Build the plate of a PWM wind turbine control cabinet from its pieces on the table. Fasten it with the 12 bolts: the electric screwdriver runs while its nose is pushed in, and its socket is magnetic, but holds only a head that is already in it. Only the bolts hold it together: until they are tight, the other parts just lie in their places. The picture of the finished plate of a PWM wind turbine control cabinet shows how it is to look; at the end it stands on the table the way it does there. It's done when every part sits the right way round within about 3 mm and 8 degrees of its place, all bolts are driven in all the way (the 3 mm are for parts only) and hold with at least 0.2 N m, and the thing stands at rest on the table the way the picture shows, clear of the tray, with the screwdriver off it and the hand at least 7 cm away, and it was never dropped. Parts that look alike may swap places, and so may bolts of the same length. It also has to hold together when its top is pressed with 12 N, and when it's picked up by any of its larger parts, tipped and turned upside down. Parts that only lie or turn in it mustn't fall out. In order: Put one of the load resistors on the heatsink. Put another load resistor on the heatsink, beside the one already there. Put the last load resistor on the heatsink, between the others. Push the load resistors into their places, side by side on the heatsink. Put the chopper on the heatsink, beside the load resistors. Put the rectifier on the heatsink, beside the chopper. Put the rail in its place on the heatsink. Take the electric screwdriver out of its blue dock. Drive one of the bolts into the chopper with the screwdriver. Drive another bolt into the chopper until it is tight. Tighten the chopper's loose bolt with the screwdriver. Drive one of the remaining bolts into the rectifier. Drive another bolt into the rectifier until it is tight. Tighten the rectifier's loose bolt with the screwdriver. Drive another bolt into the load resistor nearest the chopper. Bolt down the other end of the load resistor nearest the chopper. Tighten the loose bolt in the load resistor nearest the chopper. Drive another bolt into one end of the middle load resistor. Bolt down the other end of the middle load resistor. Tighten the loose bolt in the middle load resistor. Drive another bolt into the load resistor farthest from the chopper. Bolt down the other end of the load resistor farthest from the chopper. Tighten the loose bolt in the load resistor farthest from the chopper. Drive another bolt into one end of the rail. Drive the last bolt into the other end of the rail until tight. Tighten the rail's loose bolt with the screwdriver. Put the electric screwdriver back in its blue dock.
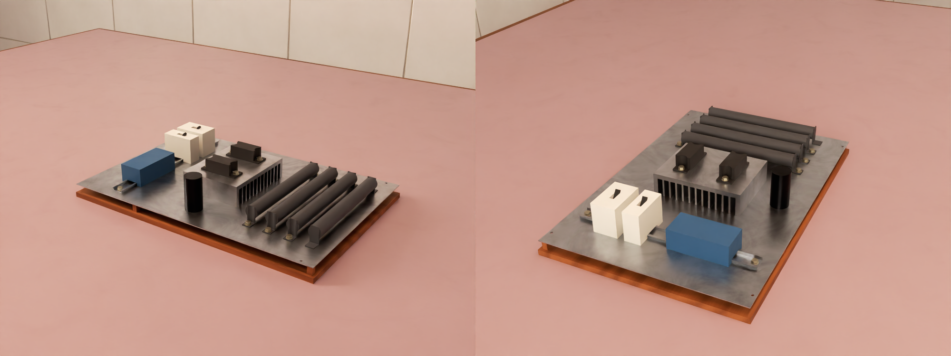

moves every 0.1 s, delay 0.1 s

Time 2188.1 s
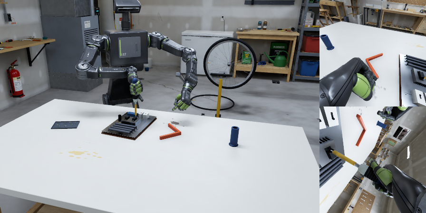C521 R453629625456527414590508456000t565597577i521531575m505528563r489528560l473538570e379605673 L517656640437577491474490596000t521456580i517453624m506456574r490460566l478462560e546594741

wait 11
Rr500502496
hold
hold
hold
hold
hold
hold
hold
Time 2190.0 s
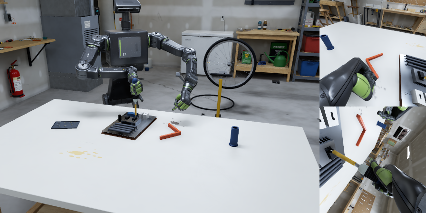C521 R453629625456527414590508456000t565597577i521531575m505528563r489528560l473538570e379605673 L517656640437577491474490596000t521456580i517453624m506456574r490460566l478462560e546594741

hold
hold
hold
hold
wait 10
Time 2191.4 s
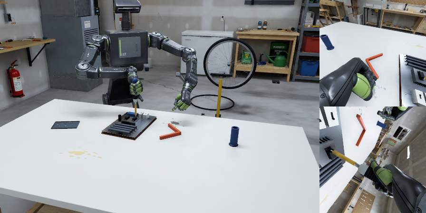C521 R453629625456527414590508456000t565597577i521531575m505528563r489528560l473538570e379605673 L517656640437577491474490596000t521456580i517453624m506456574r490460566l478462560e546594741

hold
hold
hold
hold
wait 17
